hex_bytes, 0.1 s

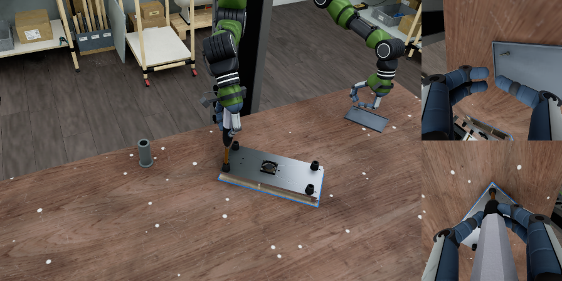R 63 712 821, 0 100 -1, -43 1 90, 19, tips 0 -17 145, 12 17 146, -12 20 146. L 583 876 1174, -47 87 13, 61 43 -66, 9, tips 0 13 130, 12 -12 131, -12 -13 131. Base. Camera 1683, 1 68 73, 100 -2 0

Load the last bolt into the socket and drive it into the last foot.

800800800800800800F8580080080080080080080080080081A8178467E085381CEE8800800800800800800800800800800800800
